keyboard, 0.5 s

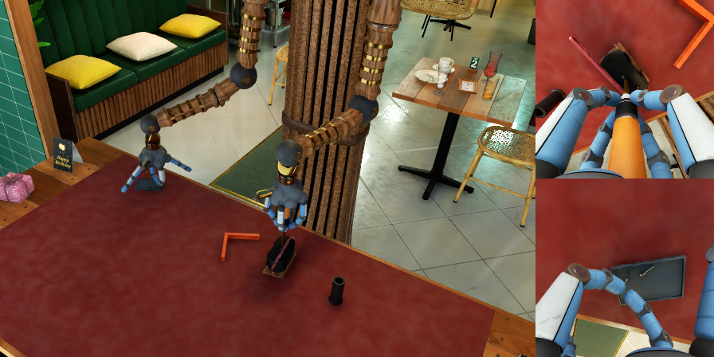R -421 1243 1673, 1 100 0, -54 0 84, 6, tips 0 -13 163, 146 0 158, 0 12 163, -146 0 157. L 102 1083 1247, 2 100 -1, -95 2 31, 24, tips 0 25 178, 21 0 177, -1 -19 177, -22 -3 177. Base. Camera 1267, 2 58 81, 100 -4 0

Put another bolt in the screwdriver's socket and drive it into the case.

L> d6 f3 w10 k5 j4 x15
